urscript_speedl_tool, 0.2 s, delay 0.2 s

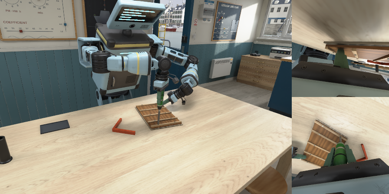R 92 383 922, -1 100 0, -43 -1 -90, 30. L 137 531 1207, -76 63 14, -18 0 -98, 0. Base. Camera 1321, 1 37 93, 100 -3 0

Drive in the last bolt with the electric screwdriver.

speedl(in_tool([0.002, 0.008, -0.005, 0.00, 0.00, 0.00]), a=5) # right
rq_move(254) # right
speedl(in_tool([0.000, 0.000, 0.000, 0.00, 0.00, 0.00]), a=5) # left
rq_move(255) # left
set_base([0.000, 0.000, 0.00])
